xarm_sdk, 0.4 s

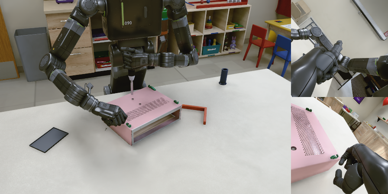R 442 -201 110, 8 28 -96, 41 86 29, 3, tips 17 33 107, 18 61 108, 6 43 74, -10 40 66, -22 39 59. L 189 -116 330, -73 -68 6, -68 73 -7, 0, tips 59 -98 79, 22 -37 72, 5 -30 63, -11 -30 65, -29 -45 76. Base. Camera 1318 -379 792, -81 28 -52, 32 95 0
right.set_servo_cartesian([442.2, -201.4, 110.0, 163.4, -2.7, 155.3])
right.set_gripper_position(31)
right.move_thumb(17.3, 33.5, 106.6)
right.move_index(18.2, 60.6, 108.2)
right.move_middle(6.4, 43.3, 74.3)
right.move_ring(-10.0, 40.0, 66.2)
right.move_little(-21.6, 38.9, 59.5)
left.set_servo_cartesian([188.9, -116.3, 329.9, -53.4, -84.7, 96.3])
left.set_gripper_position(0)
left.move_thumb(58.8, -98.1, 78.8)
left.move_index(21.7, -36.8, 72.4)
left.move_middle(4.8, -30.1, 63.2)
left.move_ring(-11.2, -29.8, 64.6)
left.move_little(-28.6, -44.8, 76.2)
base.move(0.0, 0.0, 0.0)

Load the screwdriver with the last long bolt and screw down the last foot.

right.set_servo_cartesian([407.9, -241.1, 77.4, 172.5, -6.3, 139.0])
right.set_gripper_position(30)
right.move_thumb(17.4, 34.0, 106.7)
right.move_middle(6.4, 43.6, 74.3)
right.move_ring(-10.0, 40.0, 66.3)
right.move_little(-21.5, 38.9, 59.5)
left.set_servo_cartesian([189.1, -116.0, 330.3, -58.0, -85.0, 100.9])
left.move_thumb(61.7, -96.8, 79.8)
left.move_index(21.8, -38.8, 69.3)
left.move_middle(4.9, -33.7, 59.5)
left.move_ring(-11.3, -31.7, 61.2)
left.move_little(-28.6, -44.7, 74.6)
